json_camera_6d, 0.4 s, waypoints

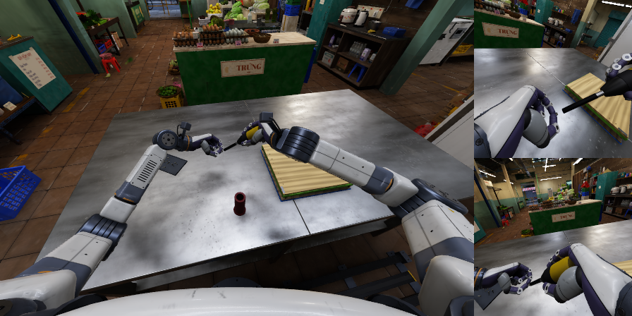R 31 -70 562, -68 27 68, 23 -80 55, 27, tips 15 24 124, 24 66 125, 6 66 125, -10 43 56, -22 42 51. L -64 -21 664, 75 60 29, -27 67 -69, 0, tips 18 -41 107, 19 -53 108, 6 -45 65, -10 -42 57, -21 -41 52. Base. Head 0 48. Camera 596, 0 -67 -74
{"right": {"position": [0.031, -0.070, 0.562], "rotation": [-0.700, -0.529, -0.481, 0.231, -0.804, 0.548], "gripper": 0.027, "thumb": [0.015, 0.024, 0.124], "index": [0.024, 0.066, 0.125], "middle": [0.006, 0.066, 0.125], "ring": [-0.010, 0.043, 0.056], "little": [-0.022, 0.042, 0.051]}, "left": {"position": [-0.064, -0.021, 0.664], "rotation": [0.604, -0.435, -0.668, -0.272, 0.675, -0.686], "gripper": 0.000, "thumb": [0.018, -0.041, 0.107], "index": [0.019, -0.053, 0.108], "middle": [0.006, -0.045, 0.065], "ring": [-0.010, -0.042, 0.057], "little": [-0.021, -0.041, 0.052]}, "base": [0.000, 0.000, 0.000], "head": [0.001, 0.837]}

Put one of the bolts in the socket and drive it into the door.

{"right": {"position": [0.031, -0.070, 0.561], "rotation": [-0.700, -0.528, -0.480, 0.231, -0.804, 0.548], "gripper": 0.012, "thumb": [0.018, 0.053, 0.114], "index": [0.023, 0.052, 0.121], "middle": [0.005, 0.054, 0.120], "ring": [-0.010, 0.044, 0.056], "little": [-0.021, 0.041, 0.052]}, "left": {"position": [-0.064, -0.023, 0.663], "rotation": [0.612, -0.436, -0.660, -0.263, 0.675, -0.689], "gripper": 0.001, "thumb": [0.018, -0.044, 0.104], "index": [0.020, -0.049, 0.105], "middle": [0.006, -0.044, 0.066], "ring": [-0.010, -0.042, 0.057], "little": [-0.021, -0.041, 0.052]}, "base": [0.000, 0.000, 0.000], "head": [0.000, 0.837]}
